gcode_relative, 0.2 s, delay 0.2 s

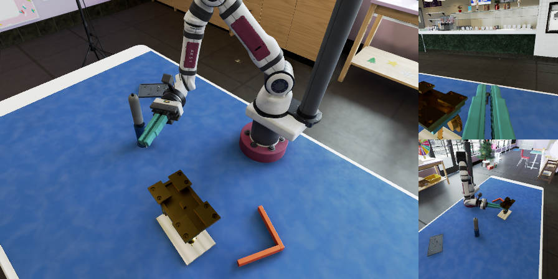R 389 -135 222, 93 36 -10, 35 -93 -12, 6. Camera 628 296 724, -51 -46 -73, -68 73 2

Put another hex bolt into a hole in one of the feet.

G91 G1 X13.5 Y30.2 Z-13.5 A-0.9 B-3.0 C3.1 S0.0
